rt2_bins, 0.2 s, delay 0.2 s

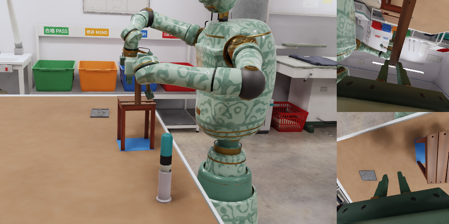R 440 -167 249, 1 -21 -98, -5 98 -21, 26. L 448 221 379, 0 -99 -11, 100 0 0, 22. Base. Camera 611 1463 588, -21 -94 -28, -98 20 5

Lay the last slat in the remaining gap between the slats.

0 128 128 128 128 128 128 194 128 128 128 128 128 128 218 128 91 128
